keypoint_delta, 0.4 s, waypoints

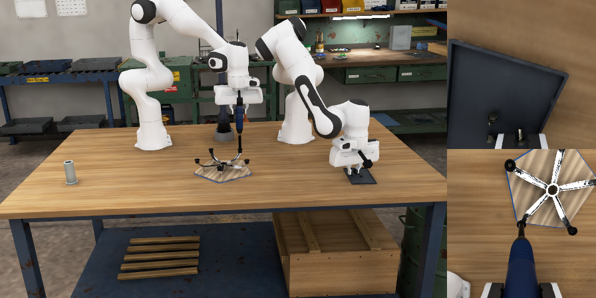R 46 495 1747, 0 100 1, -100 0 -1, 31. L 488 704 1552, 0 100 0, -97 0 -25, 11. Camera 1493, -1 36 93, 100 4 0

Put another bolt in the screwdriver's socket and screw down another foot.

R499504501470501499532501500 L500501500
